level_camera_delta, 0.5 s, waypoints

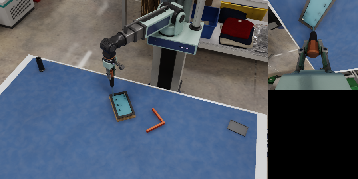R -124 1154 1142, 2 100 1, -59 2 -80, 27. Base. Camera 1390, 1 75 66, 100 -1 0

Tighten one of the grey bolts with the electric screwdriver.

R499504501500500500473 B500500500
